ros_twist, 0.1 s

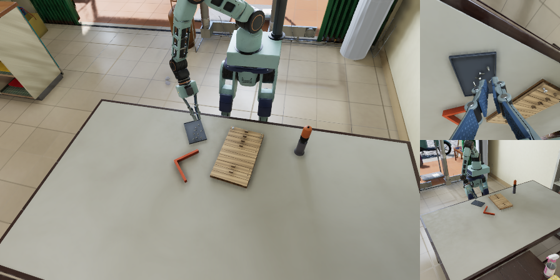R 377 -218 68, 38 32 -87, -65 76 -1, 10. Base. Camera 1201 130 1025, -57 -20 -80, -23 97 -8

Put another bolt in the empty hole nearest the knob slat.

twist: {linear: {x: 0.000, y: 0.000, z: -0.005}, angular: {x: 0.10, y: -0.10, z: 0.02}}
gripper: {position: 0.010}
cmd_vel: {linear: {x: 0.000, y: 0.000}, angular: {z: 0.00}}
